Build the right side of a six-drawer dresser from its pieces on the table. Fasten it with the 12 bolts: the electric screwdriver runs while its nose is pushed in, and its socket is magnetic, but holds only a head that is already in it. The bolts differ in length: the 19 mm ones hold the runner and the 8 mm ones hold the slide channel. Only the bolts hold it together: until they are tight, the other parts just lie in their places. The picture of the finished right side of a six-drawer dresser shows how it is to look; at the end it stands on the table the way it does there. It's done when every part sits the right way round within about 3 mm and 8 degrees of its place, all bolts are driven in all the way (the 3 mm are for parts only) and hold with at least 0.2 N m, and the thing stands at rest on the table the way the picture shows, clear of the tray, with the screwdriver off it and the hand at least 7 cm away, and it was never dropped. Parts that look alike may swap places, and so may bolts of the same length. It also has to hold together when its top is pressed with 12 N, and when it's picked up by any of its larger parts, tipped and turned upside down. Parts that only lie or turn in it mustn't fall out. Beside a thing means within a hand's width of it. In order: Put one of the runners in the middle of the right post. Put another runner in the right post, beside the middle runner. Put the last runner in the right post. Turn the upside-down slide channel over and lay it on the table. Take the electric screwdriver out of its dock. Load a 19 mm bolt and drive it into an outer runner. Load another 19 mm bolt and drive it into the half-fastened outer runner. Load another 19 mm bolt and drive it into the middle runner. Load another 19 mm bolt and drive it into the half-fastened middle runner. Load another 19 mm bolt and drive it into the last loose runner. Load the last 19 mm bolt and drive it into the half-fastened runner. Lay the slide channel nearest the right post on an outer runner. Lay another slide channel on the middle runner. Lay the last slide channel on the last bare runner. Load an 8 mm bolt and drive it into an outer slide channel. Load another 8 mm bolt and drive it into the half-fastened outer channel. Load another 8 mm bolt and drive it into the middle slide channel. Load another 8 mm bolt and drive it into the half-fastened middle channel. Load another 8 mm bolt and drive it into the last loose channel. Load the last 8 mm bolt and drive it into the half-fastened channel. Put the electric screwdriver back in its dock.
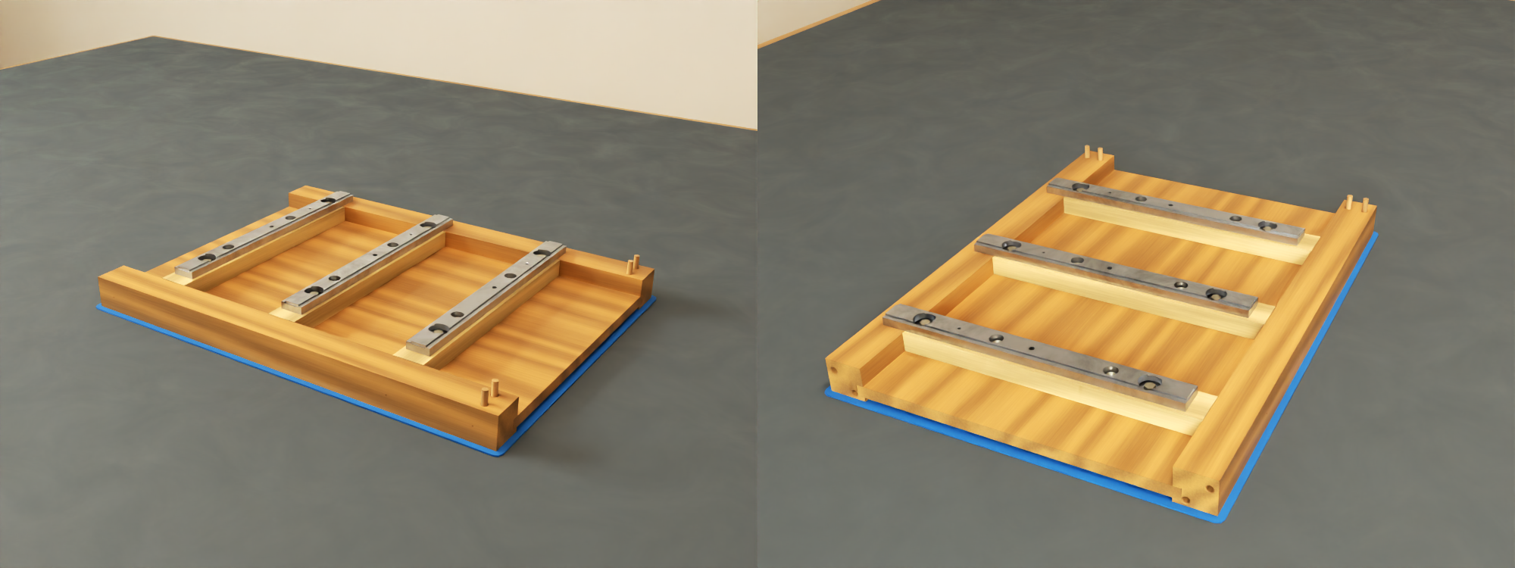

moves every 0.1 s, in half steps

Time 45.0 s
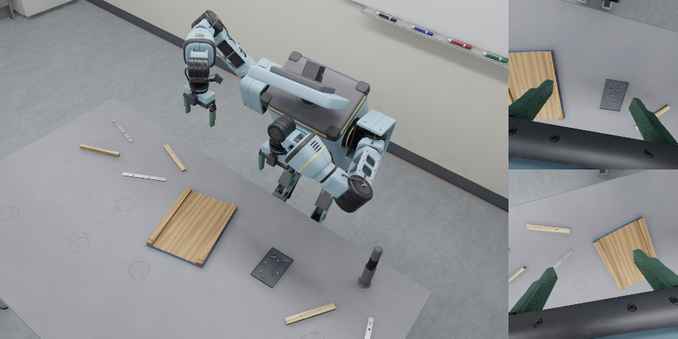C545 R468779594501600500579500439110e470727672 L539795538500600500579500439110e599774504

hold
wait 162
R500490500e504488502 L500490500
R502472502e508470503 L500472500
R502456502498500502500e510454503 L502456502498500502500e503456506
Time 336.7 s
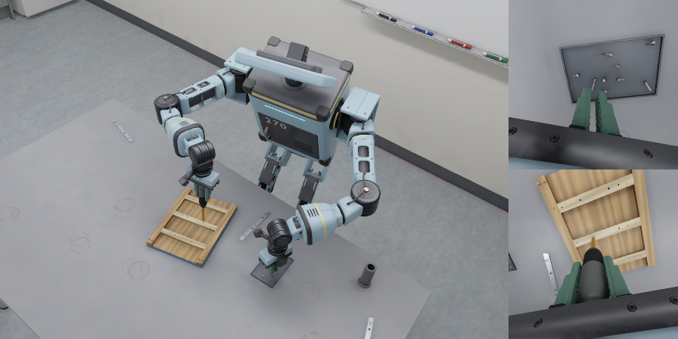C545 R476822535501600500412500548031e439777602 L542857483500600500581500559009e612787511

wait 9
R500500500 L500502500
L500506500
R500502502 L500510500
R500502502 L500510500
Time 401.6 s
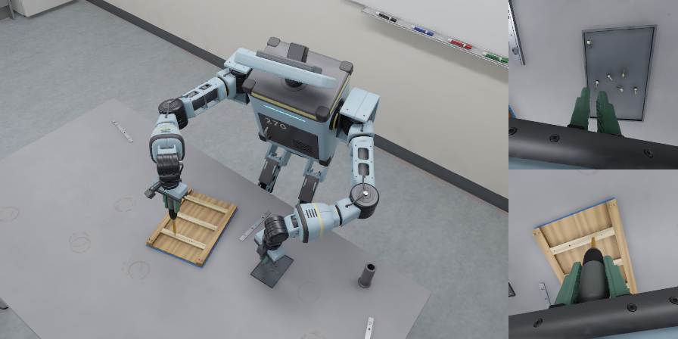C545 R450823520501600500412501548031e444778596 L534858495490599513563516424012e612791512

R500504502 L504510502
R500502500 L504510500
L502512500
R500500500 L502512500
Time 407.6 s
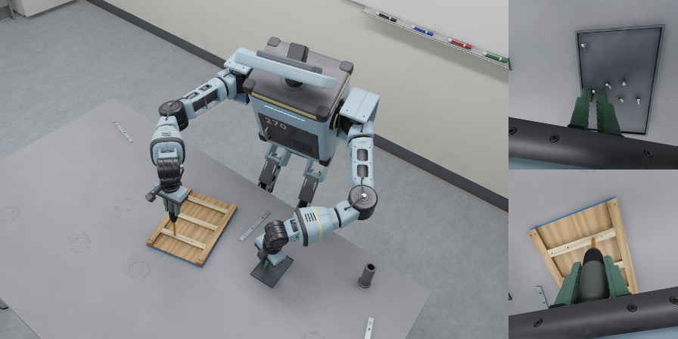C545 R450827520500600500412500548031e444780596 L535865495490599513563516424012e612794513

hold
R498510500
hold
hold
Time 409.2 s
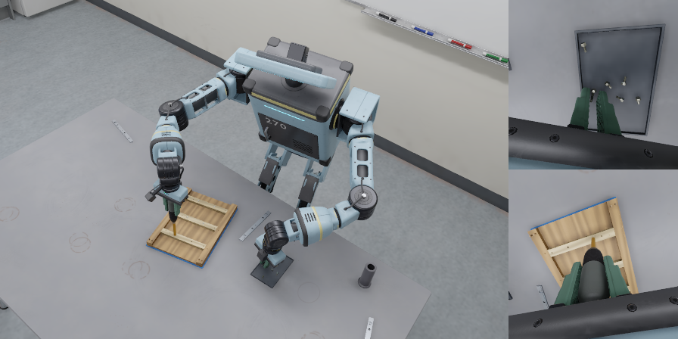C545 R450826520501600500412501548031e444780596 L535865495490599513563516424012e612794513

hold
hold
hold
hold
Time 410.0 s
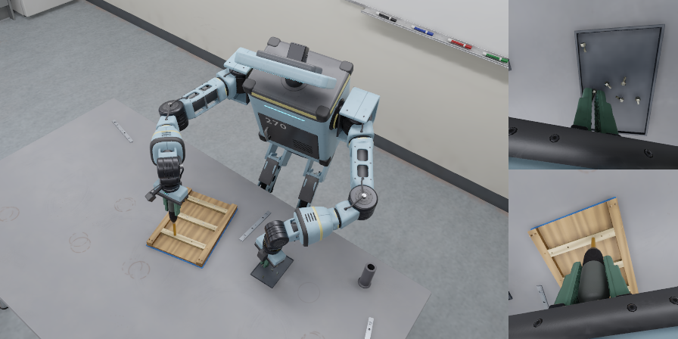C545 R450826520501600500412501548031e444780596 L535865495490599513563516424006e612794513

L498498500500500500497
L498492500
R500500500 L500488498495500495500
R500492500 L505486495487500490504e493478495
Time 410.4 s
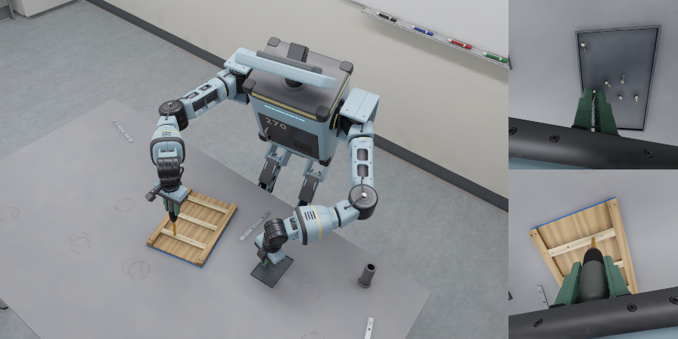C545 R450826520500600500412500548031e444780596 L535863495492599510563512424006e611794513

R498478502 L507494493485500488500
R498460502 L509504491485500488500
R507452507498500498500 L506510497489500491500
R516454514497500494500 L502510498
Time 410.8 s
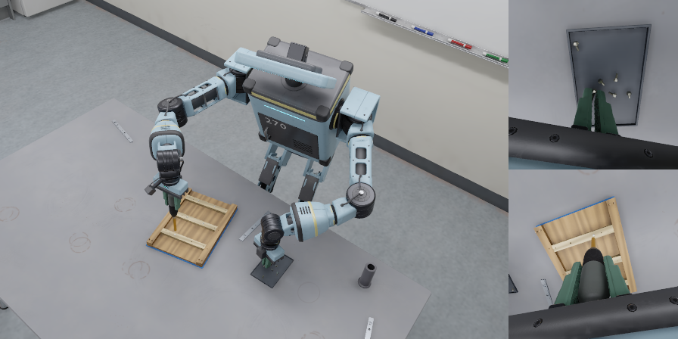C545 R451818521502600499412502548031e443776597 L536864493500600500564501423006e609791512

R525458523494500487500 L500508500
R538464535490500481500 L500506502500500500514
R547472544489500476500 L500502502500500500504
R550476549487500474500
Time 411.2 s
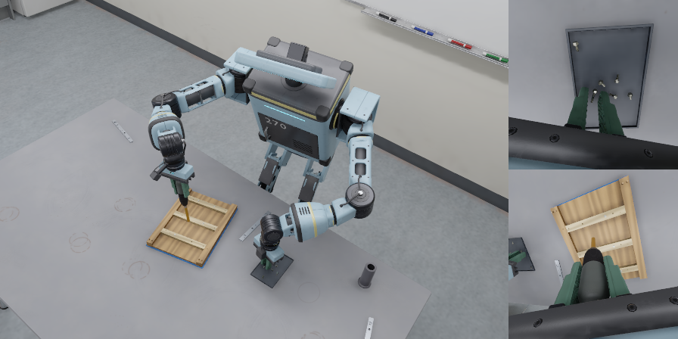C545 R460811529516598491414519547031e437777605 L536865493500600500564501423010e609791513

R552478549487500472500 L498502498
R555480547487500472500 L495502493
R555484547485500472500 L493500493500498500500
R555484547485500472500 L496500498
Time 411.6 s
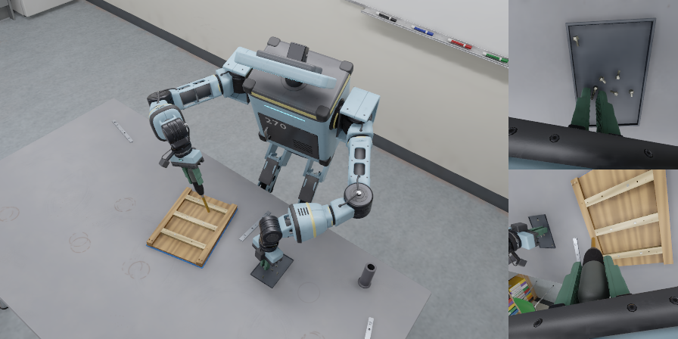C545 R471807540536591480420541544031e430783617 L535865492500600500564501423010e608792513

R553486545487500474500 L500502500
R551488541489500476500 L502504500
R540492531492498481500
R526496521494498487500e493506525
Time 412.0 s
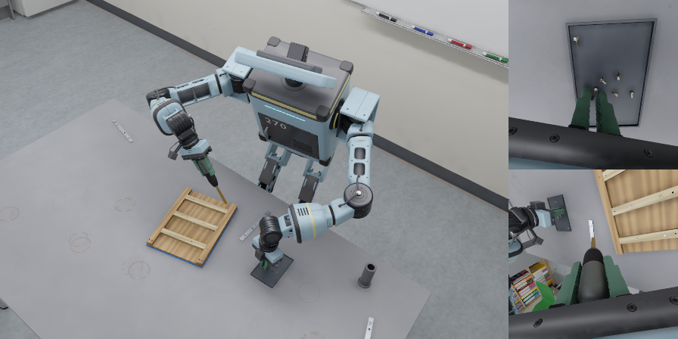C545 R481805548549583474427556540031e427788627 L535865492500600500564501423010e608792513

R513498512497500494500
hold
R502498500
hold
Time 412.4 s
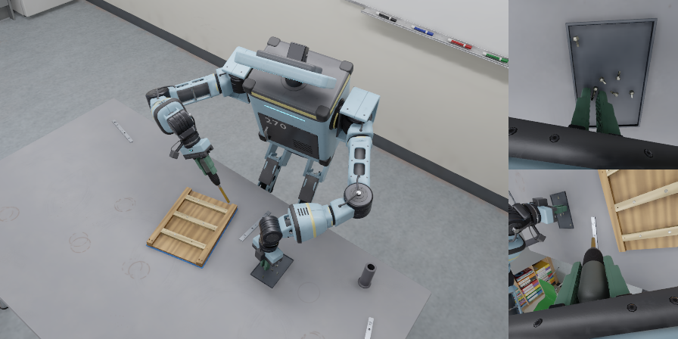C545 R482804549550582473428557540031e426788629 L535865492500600500564501423010e608792513

hold
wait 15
L500500500500500500490
hold
hold
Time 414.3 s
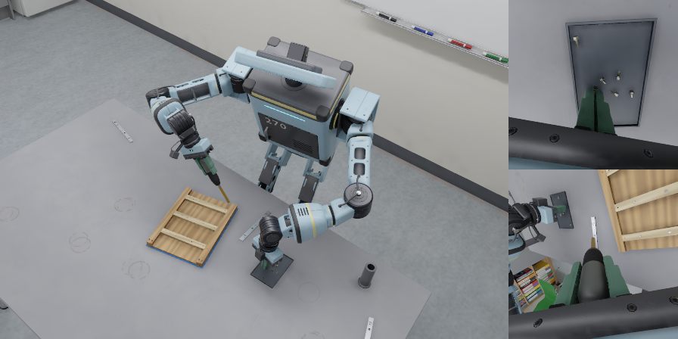C545 R482804549550582473428557540031e426788629 L535865492500600500564501423001e608792513

L500494500
L500482500
L498466504500496502500
L493456507501490504500
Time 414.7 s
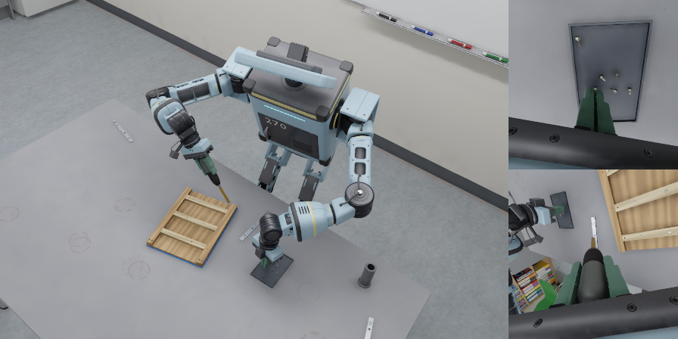C545 R482804549550582473428557540031e426788629 L535861493499600500565501424002e608790512

L486458518507476509500
L478468532512458514500
L471478543518444518500
L466486548522436521500
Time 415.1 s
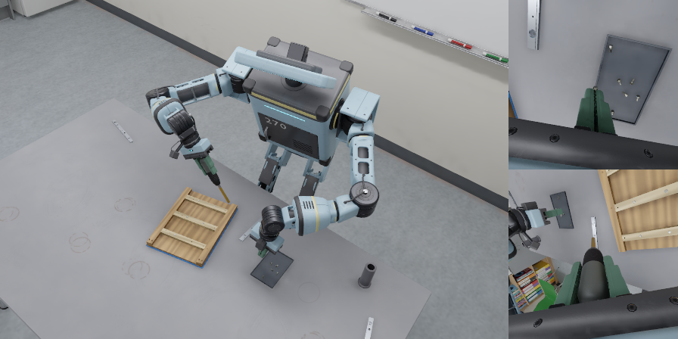C545 R482804549550582473428557540031e426788629 L530854499488599507584514447002e612789512

L465488552528434520500
L465486552532432518500
L464486550534434516500
L464486550536436515500
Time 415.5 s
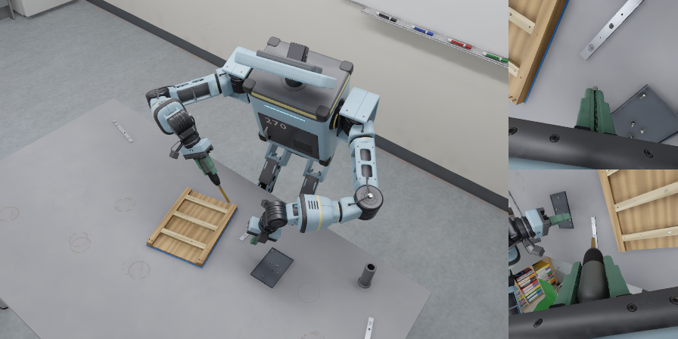C545 R482804549550582473428557540031e426788629 L523851510469593518595532500002e616794513

L464486550541436513500e515520506
L465486552543438511500
R502502496 L465484552547440510500
R505506493 L465484552549442508500
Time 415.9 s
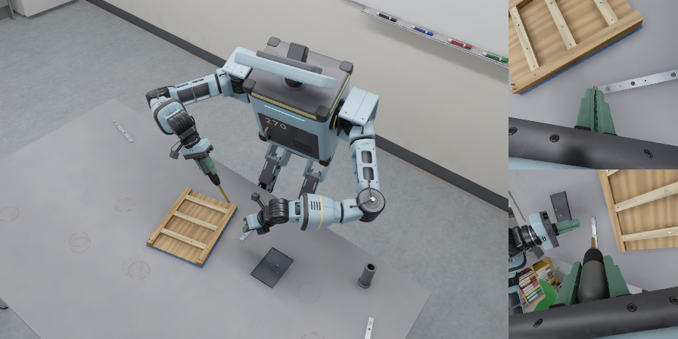C545 R482805548550582473428557540031e426788629 L515848522450582528579530553002e619800515

R511514489 L466484548552446504500
R516520486 L468484544552452504500
R514520486 L476488535542464503500
R510514487498500498500 L483492526530476502500
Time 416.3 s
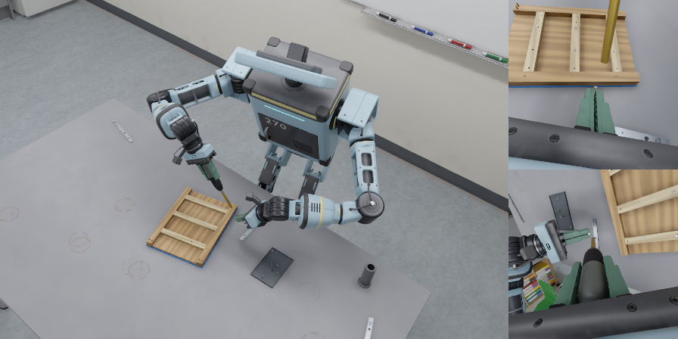C545 R485809545550582473428557540031e428790626 L508845531437569535553506584002e620806518

R505508493 L490494515516486502500
hold
hold
hold
hold
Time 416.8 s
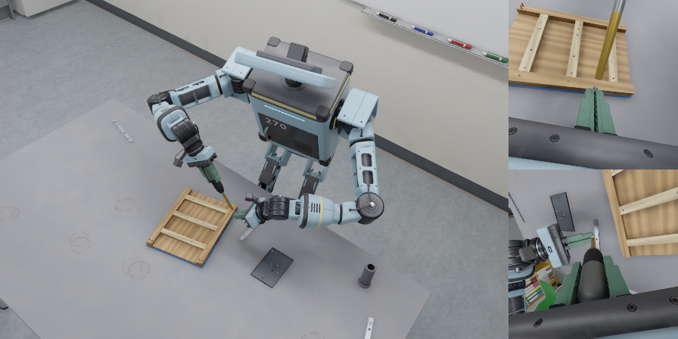C545 R486810544551582473428558539031e428791626 L507844533434566536548500588002e620807518

hold
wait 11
R502502498
R507508495
R509510495
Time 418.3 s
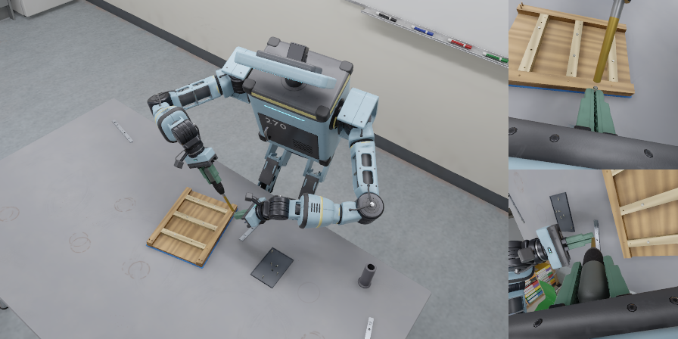C545 R487811544551582473428558539031e428792625 L507844533434566536548500588002e620807518

R506506497
R504502499
R502502500
hold
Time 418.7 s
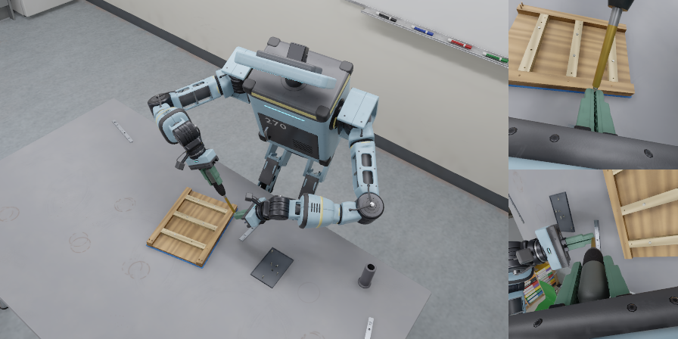C545 R487812543551582473428558539031e429792625 L507844533434566536548500588002e620807518

R500500500
R500500498
hold
R502500500498498502500
R502500498496492503500
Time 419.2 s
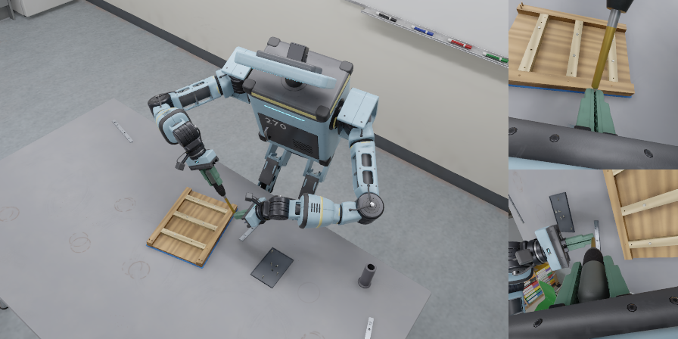C545 R488812543550582472428558538031e429792624 L507844533434566536548500588002e620807518

R500500498491484505500 L500498500
R502500498485476506500
R504500500481470510500
R504500502478466511500
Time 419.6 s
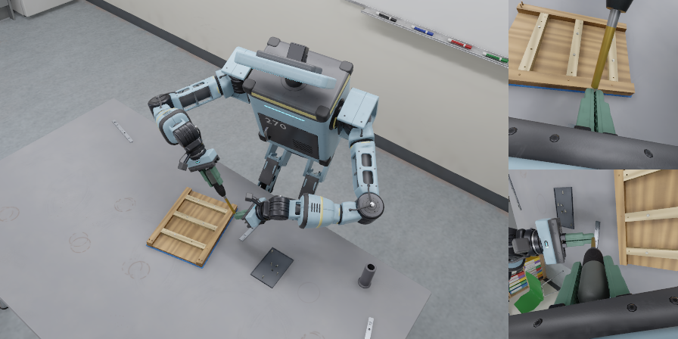C545 R488812543550582473420556519031e429793624 L507844533434566536548500588002e620807518

R503500504476462511500
R500502504474458513500
R498504502474456515500
R498502498472454515500
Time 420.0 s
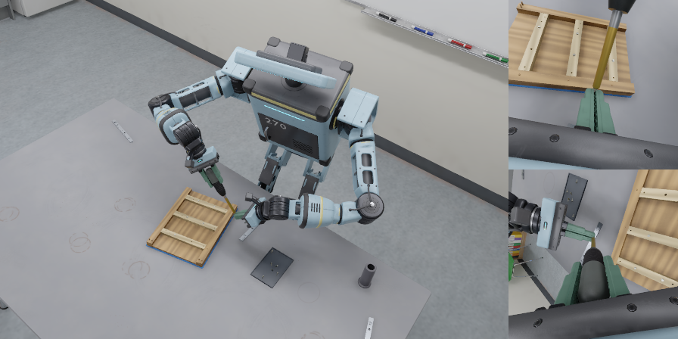C545 R488813544551581472414548482031e429794625 L507844533434566536548500588002e620807518

R499502496472452517500
R500500496470450518500 L500498500502500500500
R502500496468448518500
R504498499468448518500
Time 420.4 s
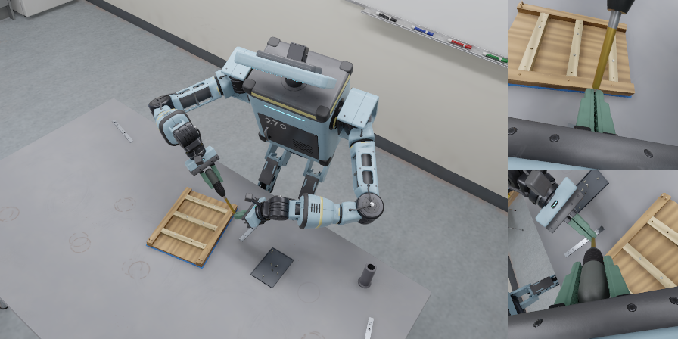C545 R488813543551581473424529441031e430794623 L507844533434566536548500588002e620807518

R506498501466448518500
R504498502466446518500
R502500502466446518500
R500500502466446518500e498498504
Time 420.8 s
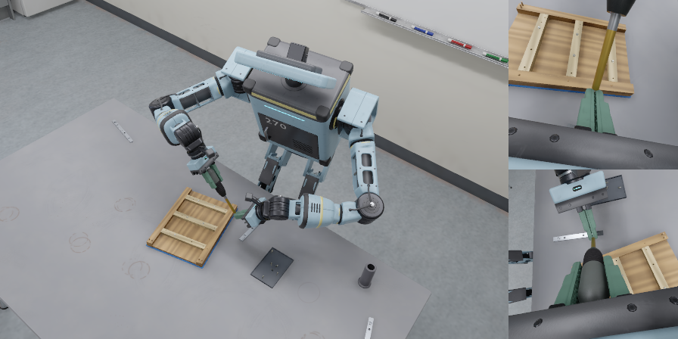C545 R488813543551582473453500412031e430795623 L507844533434566536548500588001e620807518

R500500500466444518500
R500498500466444518500
R502500498472454515500
hold
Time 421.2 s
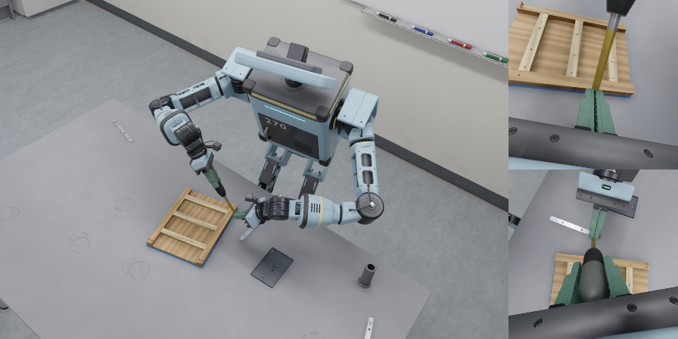C545 R488813543551582473492473404031e430795623 L507844533434566536548500588002e620807518

R500500500496494501500
R500498500
hold
hold
hold
